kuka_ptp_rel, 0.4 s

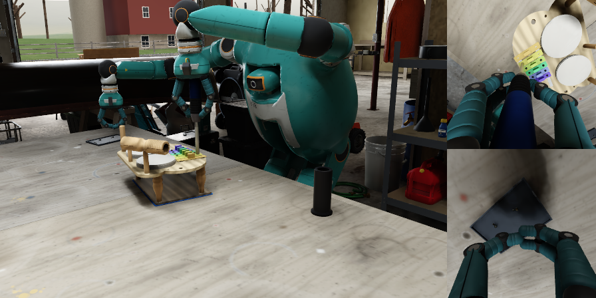R joints 43 74 -13 84 -106 95 36, 485 -505 47, 0 -1 -100, -90 43 -1, 0, tips 0 -6 128, 12 4 130, -12 4 130. L joints 104 56 -61 89 -85 103 10, 537 164 205, -5 0 -100, 69 -72 -3, 17, tips 0 18 145, 12 -18 146, -12 -14 147. Torso joints 416. Base. Camera 1105 1008 383, -59 -76 -26, -79 62 -3

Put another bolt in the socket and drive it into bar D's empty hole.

R: PTP_REL {A1 0.60, A2 -1.59, A3 3.51, A4 -4.72, A5 -2.35, A6 2.17, A7 32.99}
L: PTP_REL {A1 0.35, A2 0.15, A3 0.16, A4 0.13, A5 0.12, A6 0.24, A7 0.12}
L: GRIP(2.0)
SET_torso({t1 -1.7})
